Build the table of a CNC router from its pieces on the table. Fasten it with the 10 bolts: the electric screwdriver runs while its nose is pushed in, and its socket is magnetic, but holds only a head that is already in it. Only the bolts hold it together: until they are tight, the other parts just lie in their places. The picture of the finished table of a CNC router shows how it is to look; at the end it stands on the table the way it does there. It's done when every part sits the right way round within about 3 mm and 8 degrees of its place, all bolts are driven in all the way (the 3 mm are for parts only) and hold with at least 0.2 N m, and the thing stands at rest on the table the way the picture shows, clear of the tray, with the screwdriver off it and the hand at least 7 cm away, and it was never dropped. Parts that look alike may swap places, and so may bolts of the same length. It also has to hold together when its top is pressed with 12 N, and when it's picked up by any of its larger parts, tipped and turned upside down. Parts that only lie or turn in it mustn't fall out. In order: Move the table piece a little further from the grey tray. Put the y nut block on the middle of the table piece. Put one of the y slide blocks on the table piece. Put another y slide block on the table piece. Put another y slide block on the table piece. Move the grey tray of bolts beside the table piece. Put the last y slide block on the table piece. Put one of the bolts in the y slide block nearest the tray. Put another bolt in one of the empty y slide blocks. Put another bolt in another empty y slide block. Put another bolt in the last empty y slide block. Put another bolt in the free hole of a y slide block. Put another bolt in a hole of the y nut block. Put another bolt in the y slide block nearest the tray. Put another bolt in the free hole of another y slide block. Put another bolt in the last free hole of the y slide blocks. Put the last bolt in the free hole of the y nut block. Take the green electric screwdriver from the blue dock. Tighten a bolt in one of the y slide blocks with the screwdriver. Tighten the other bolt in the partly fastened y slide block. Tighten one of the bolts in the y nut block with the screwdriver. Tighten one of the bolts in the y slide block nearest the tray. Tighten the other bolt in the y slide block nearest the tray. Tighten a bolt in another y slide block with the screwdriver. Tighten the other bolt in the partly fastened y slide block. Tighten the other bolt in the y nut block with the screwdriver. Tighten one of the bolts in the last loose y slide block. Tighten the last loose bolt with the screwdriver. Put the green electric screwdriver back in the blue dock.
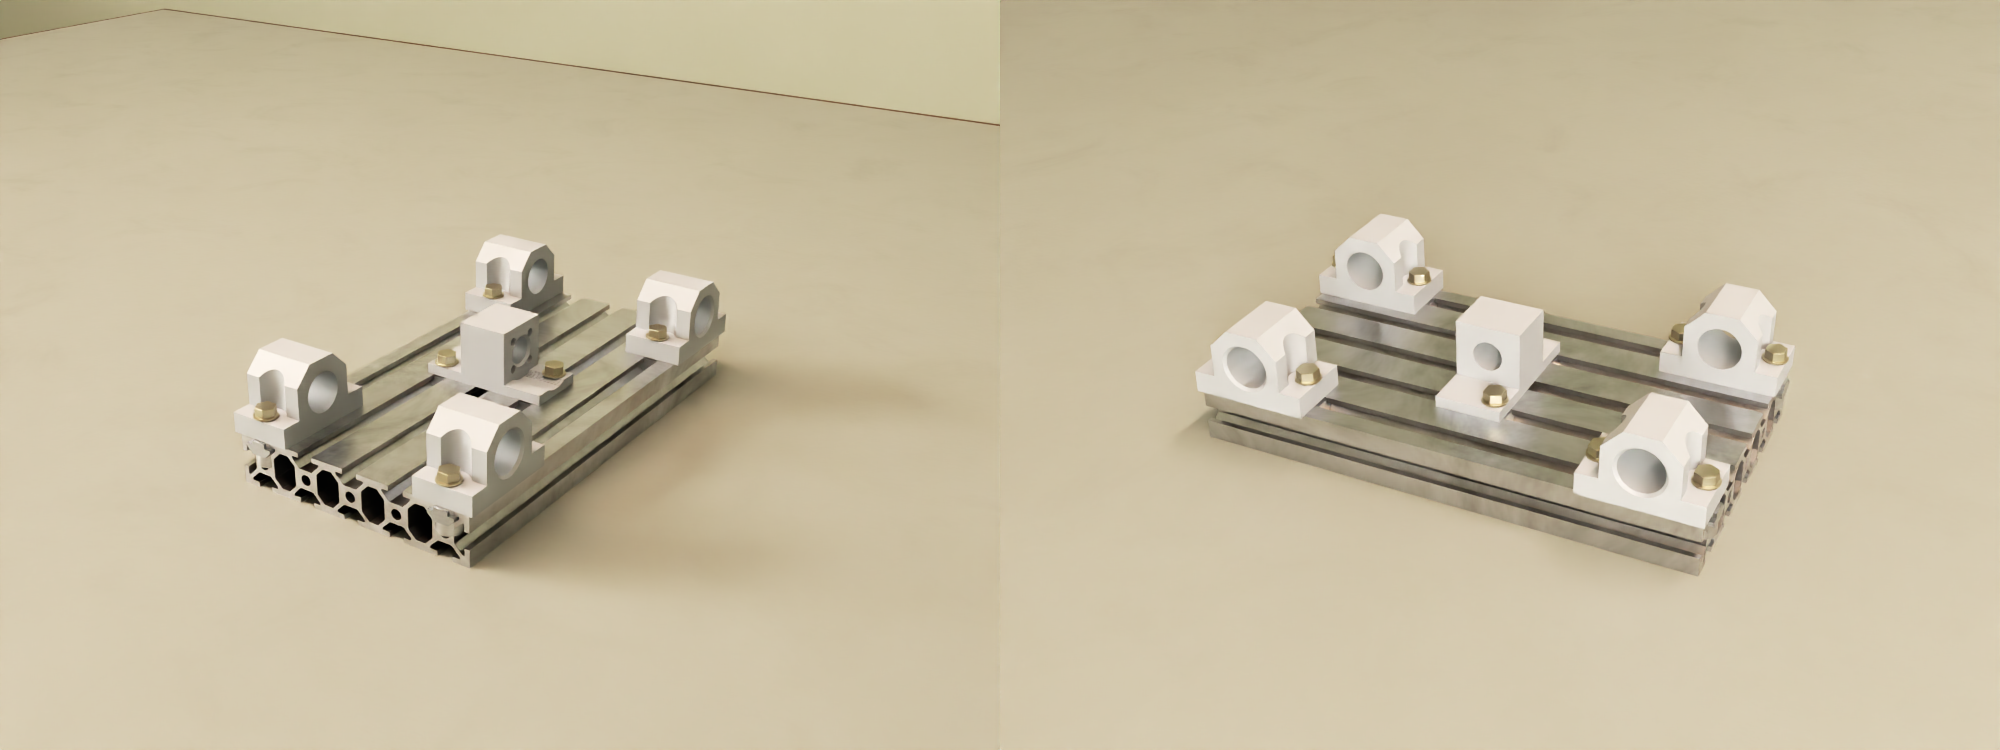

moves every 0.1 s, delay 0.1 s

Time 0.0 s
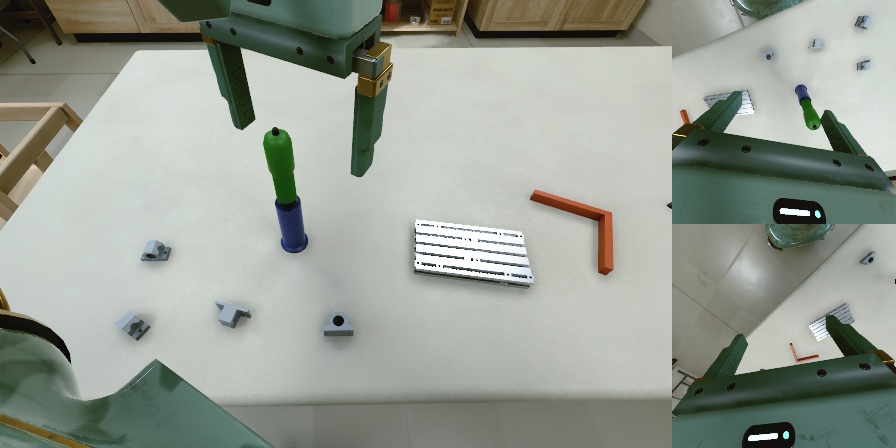C552 R571532261499600500413499550110e620502213 L492545306500600500414500550110e423499322

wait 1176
R499496499 L499496499
R499490498e497488496 L499490498e497485493
R499482498e495479492 L499482498
R499476497501500500500e494473491 L499475498501500499500e496470489
R499472498e494469491 L499472499e496465488
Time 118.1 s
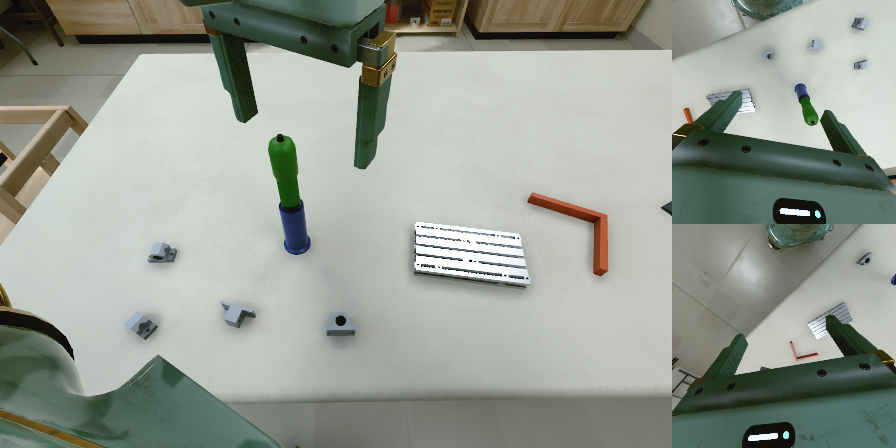C552 R572525262500600501413499550110e619494212 L493538308500600500414500550110e423491320

R500469500e493465492 L500470500e498462489
R500468500e493464493 L500469500e499462491
R500471500e495465494 L500470499500500500500e499464493
R500474500e497468496 L500473500e499466496
R500479501e499473498 L500479501e500470498
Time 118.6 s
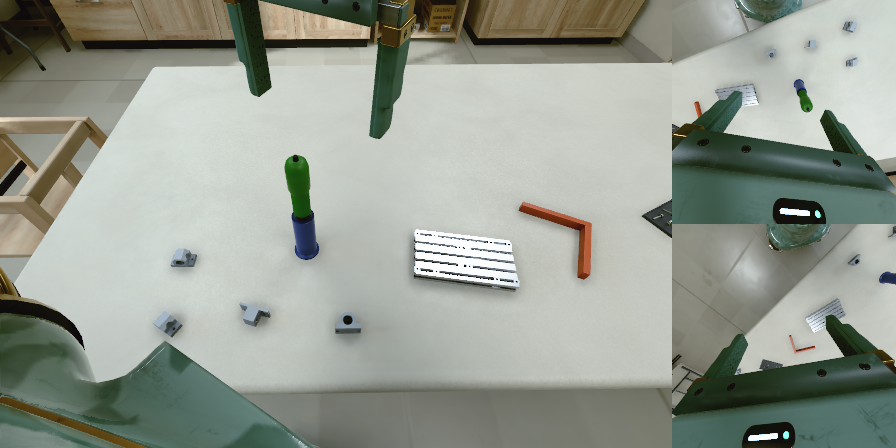C552 R574527267499600501414499551110e616497212 L495540313500600500414500551110e424493320

R501486501e501480499 L500486501500500500500e500477501
R501494501500500500500e502488500 L500494501e500486503
hold
L500500500500500500500
hold
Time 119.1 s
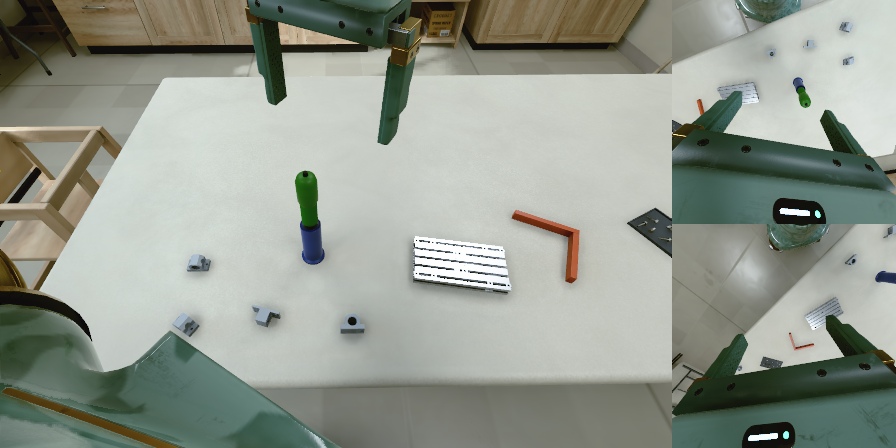C553 R572534270499600500413499549110e613499214 L492546315500600500413500550110e421494320

hold
hold
hold
hold
hold
hold
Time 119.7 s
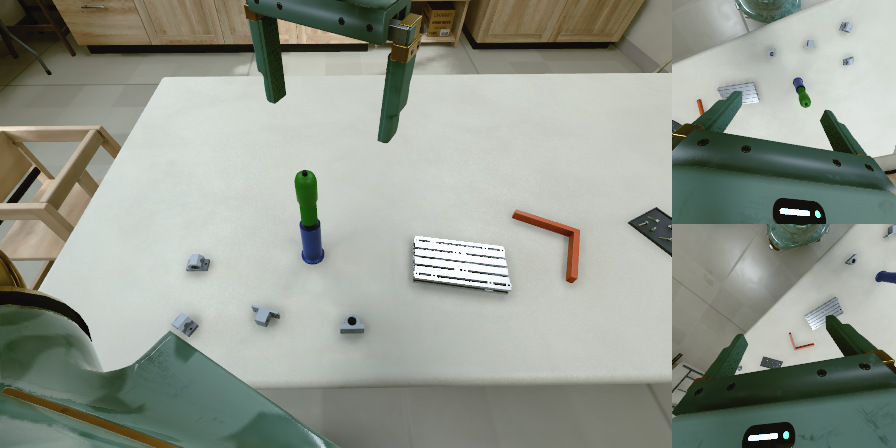C553 R572533270499600501413499549110e613499214 L492546315500600500413500550110e421494319

hold
B501495505
B504486513
B507477523
B510467532
B512458541
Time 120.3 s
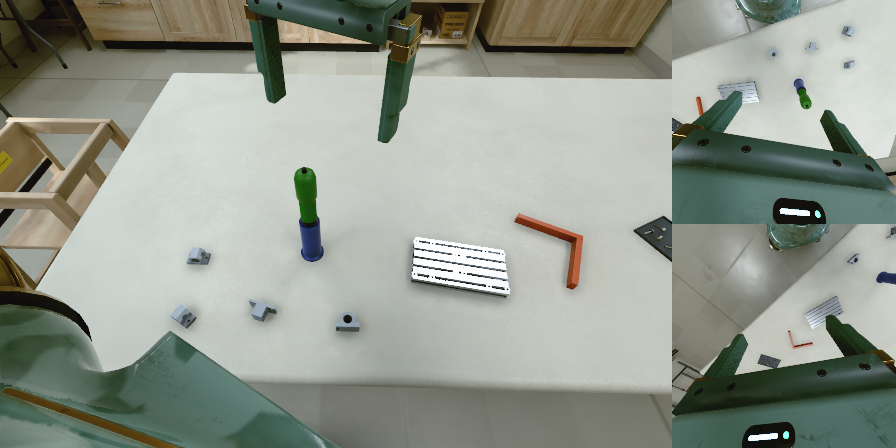C553 R576533271500600501413499550110e616498214 L497545316500600500413500550110e426494322

B515451548
B517444554
B518441558
B520437561
B521436562
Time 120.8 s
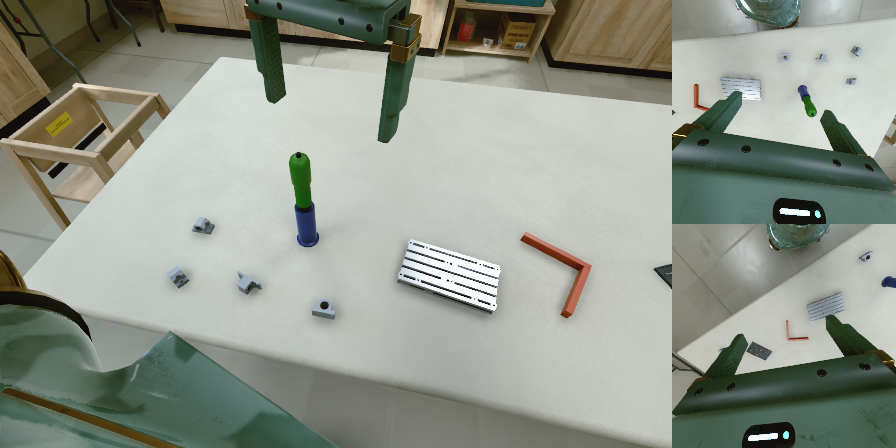C552 R583535276500600501412499548110e622501219 L503548319500600500413500548110e431496325

B520438561
B519440559
B518443555
B515451548
B513457542
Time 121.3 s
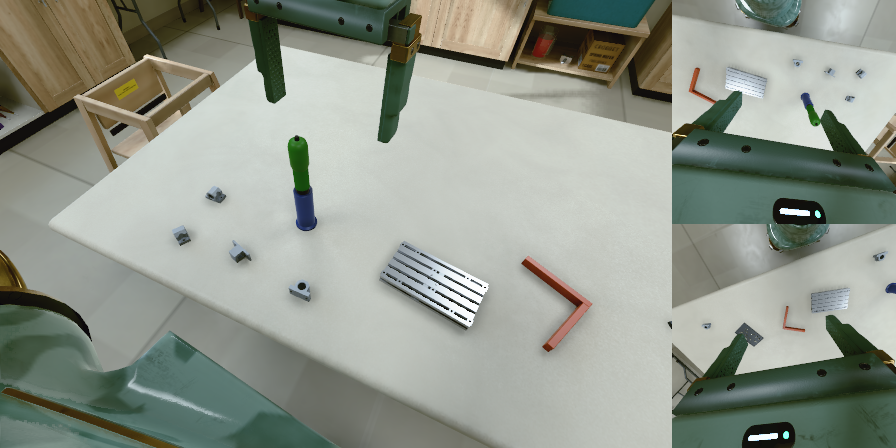C552 R577534274499600501412499548110e616500218 L497547318500600500413500549110e424495324

B510466533
B507476523
B504486513
hold
hold
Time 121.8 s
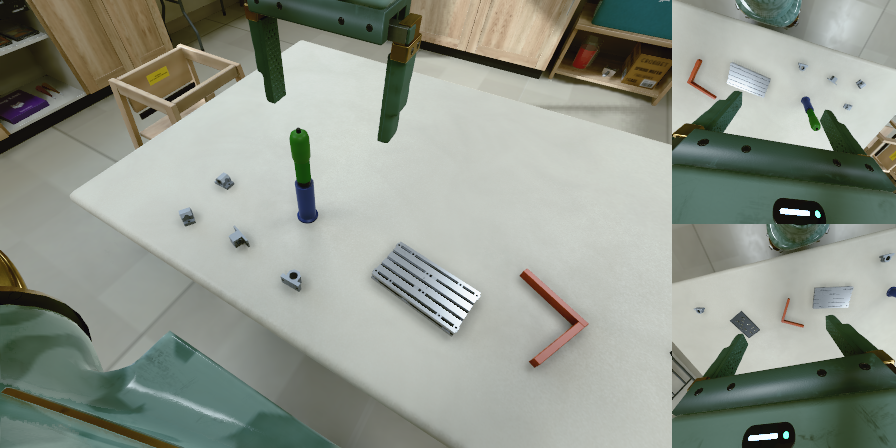C551 R577534274499600501413499549110e619499218 L497546318500600500413500550110e426495322

hold
hold
hold
hold
hold
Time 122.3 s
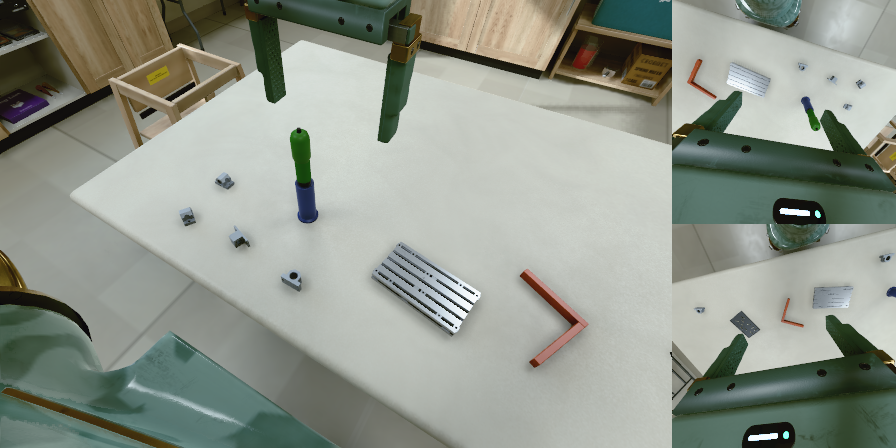C552 R578534274499600501413499549110e620500218 L498546318500600500413500550110e427495323

hold
hold
hold
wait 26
L504500501501503500500
L511499503502508500500
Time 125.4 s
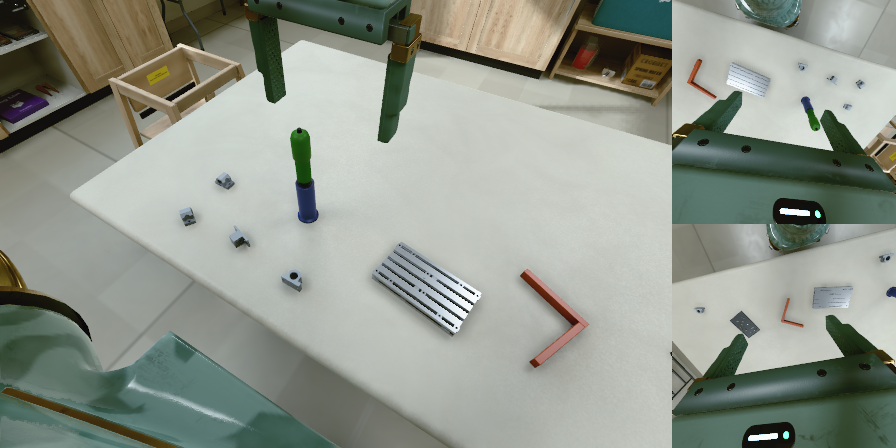C552 R578534274499600501413499549110e620500218 L498546318500600500414500550110e428495323

L522500505502515500500
L532503506504522500500
L537511507504525500500
L537521506504527500500
L533531505504528500500
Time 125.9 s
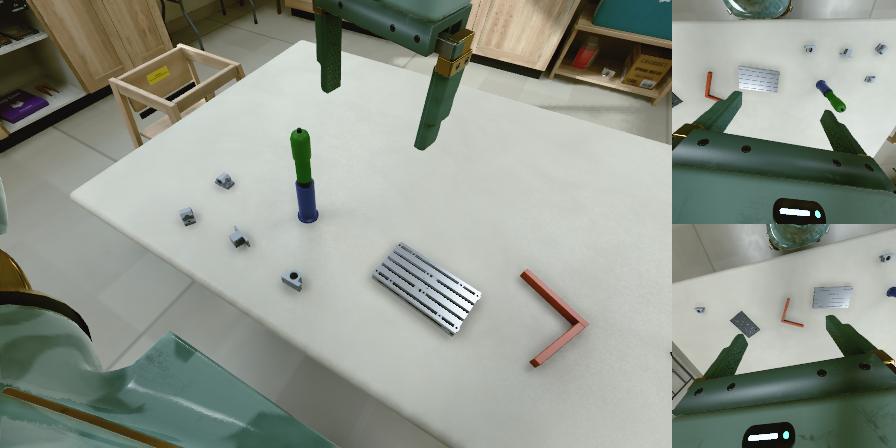C552 R578534274500600501413499549110e620500218 L511548322500600504433497574110e440496327

L530539504504528500500
L525543504503527499500
L521544503502526499500
L518545502502525499500
L516547502502524500500
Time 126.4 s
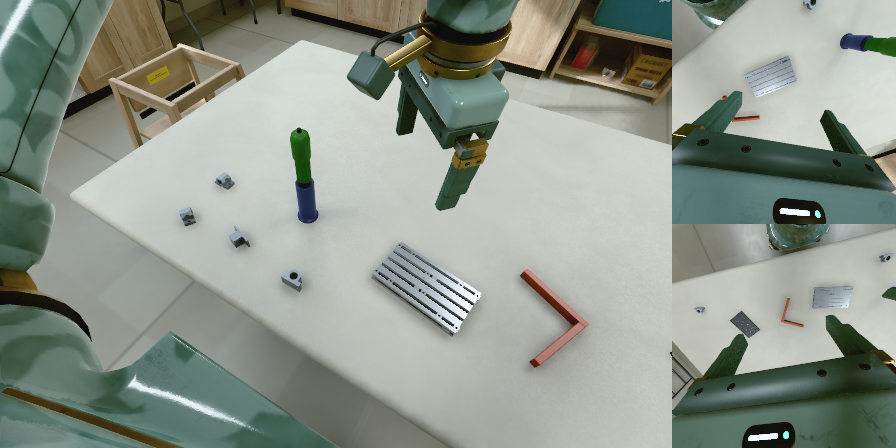C552 R578534274500600501413499549110e620499218 L528572325503600509483492598110e457518336

L515547502501522500500
L515547501500521500500
L514546501500521500500
L514547503500521500500e511543498
L514546503499519501500
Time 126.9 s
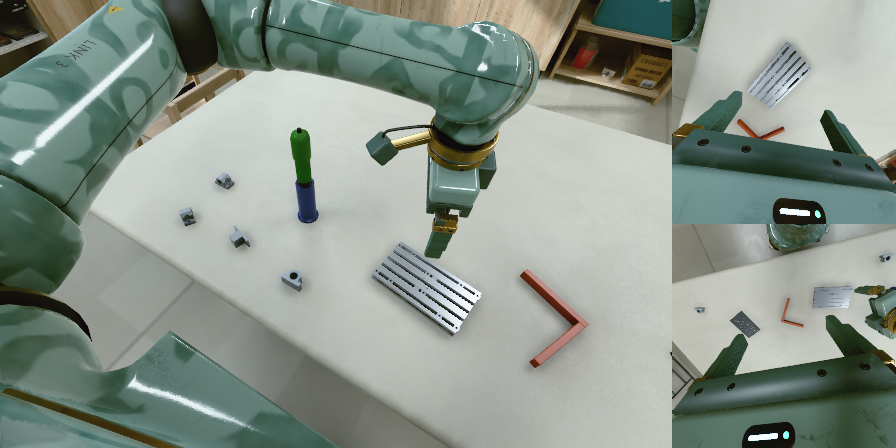C552 R578534274500600501413499549110e620500218 L536595326505600507521492597110e463535338

L514545499499518502500
L513546498499518502500
L511548501498518503500
L508545502498516503500
L505538501498513502500
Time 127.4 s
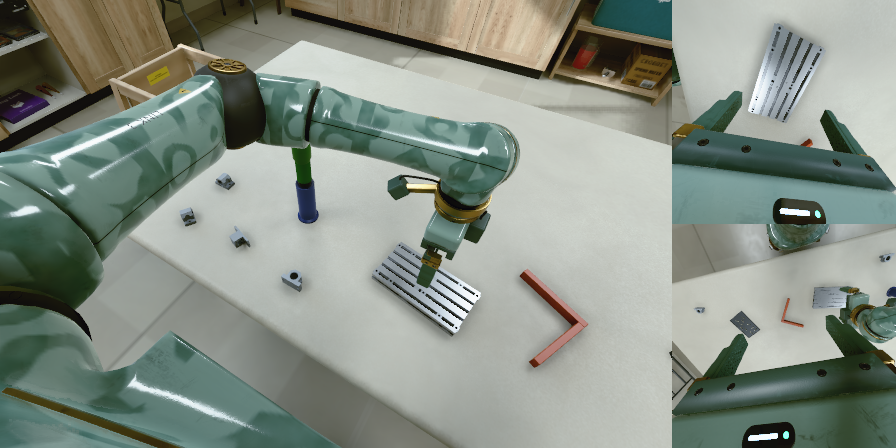C552 R578534274500600501413499549110e620500218 L544624327501600501556498583110e473559332

L503530500498509502500
L501522500
L500514500501501500500
L500506500
L500501499500500499500
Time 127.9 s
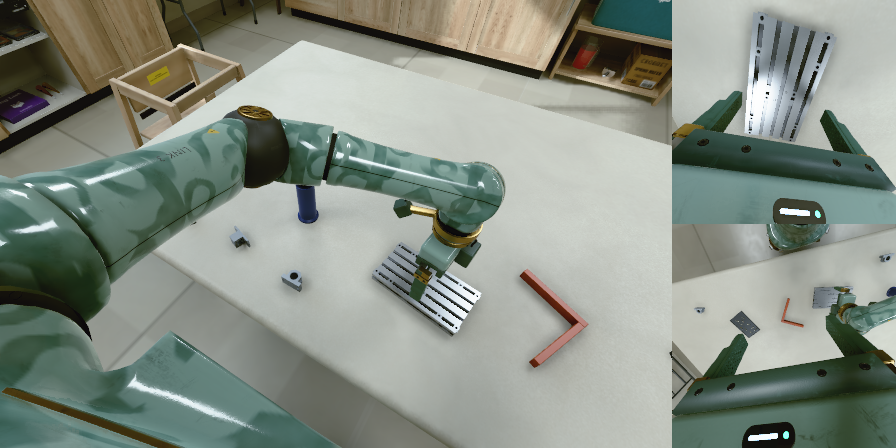C552 R578534274500600501413499549110e620500218 L545637327498600499565501576110e476565329

hold
hold
hold
hold
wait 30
L498504499
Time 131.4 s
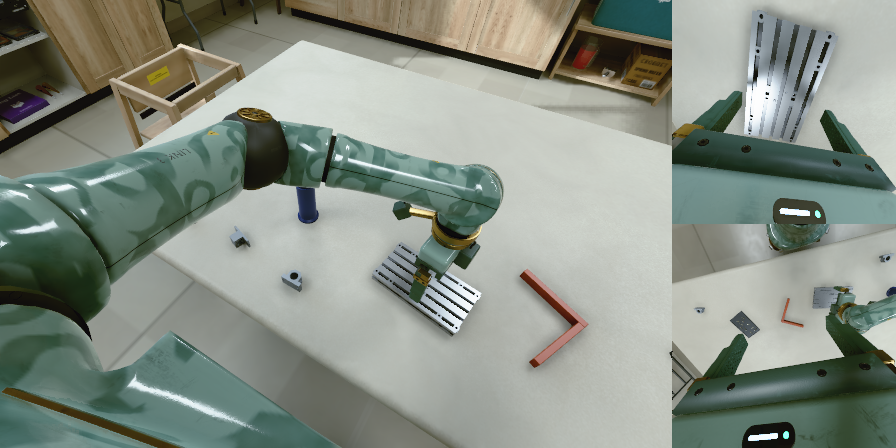C552 R578534274499600501413499549110e620500218 L545637327499600499565501576110e475565329

L496511498
L496516498501500499500
L496517498
L497515498
L499513499
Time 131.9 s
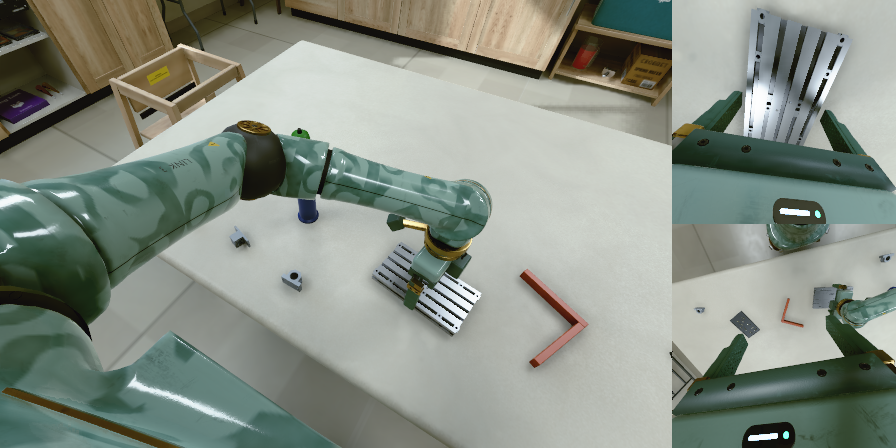C552 R578534274499600501413499549110e620500218 L544644326500600500565500576110e474569328

L500509499
hold
hold
L500500500500500500460
L500500500500500500460
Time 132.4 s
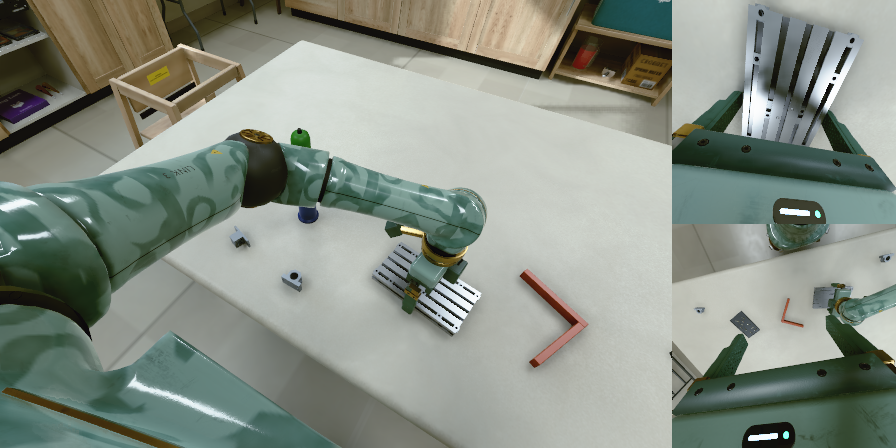C552 R578534274499600501413499549110e620500218 L544647326500600500565500576099e474571327

L500500499500500500460
L500500499500500500490
L500500499500500500490
L500500499500500500490
hold
hold
hold
hold
hold
L500500500
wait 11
L500499500
L500494500
